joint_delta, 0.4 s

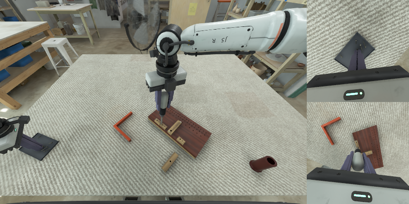R joints 108 17 -106 93 -72 80 51, 450 -42 194, 0 0 -100, 34 -94 0, 34. L joints 24 90 -50 93 -91 64 -55, 338 557 15, 0 0 -100, -85 -53 0, 2. Torso joints 346. Base. Head 0 48. Camera 149 0 554, 67 0 -74, 0 -100 0

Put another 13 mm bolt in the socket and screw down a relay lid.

R495498497498497497500466 L514526518523519530503499
